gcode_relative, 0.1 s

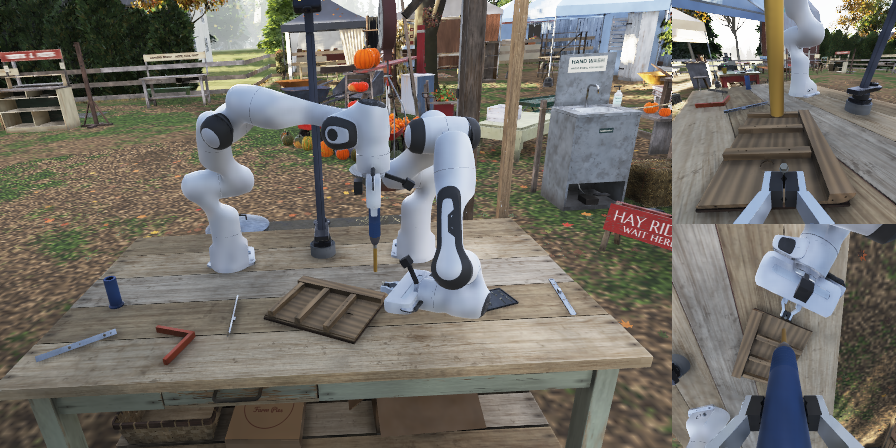R 490 167 366, 0 0 -100, 100 -10 0, 32. L 501 197 124, -50 -86 -5, -86 50 0, 2. Camera 1645 70 798, -93 -1 -38, 1 100 -5

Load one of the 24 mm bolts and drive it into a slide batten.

T1 G91 G1 X1.0 Y4.1 Z-5.3 A0.0 B0.0 C0.0 S0.2
T2 G91 G1 X-0.1 Y0.1 Z0.0 A0.0 B0.0 C0.0 S0.0
